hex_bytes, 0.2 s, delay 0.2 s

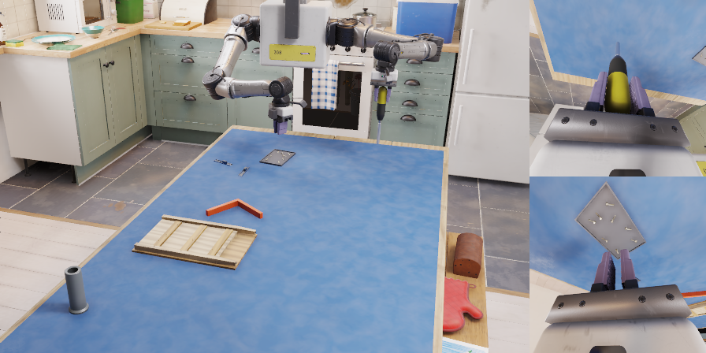R 62 754 2132, 0 100 1, 59 1 -81, 13. L 442 608 2087, -1 100 0, -97 -1 22, 32. Base. Camera 877, 0 41 91, 100 0 0

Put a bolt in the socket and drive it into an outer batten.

7DF8248568127FAAD6DD7800800800800800800FFF800800800
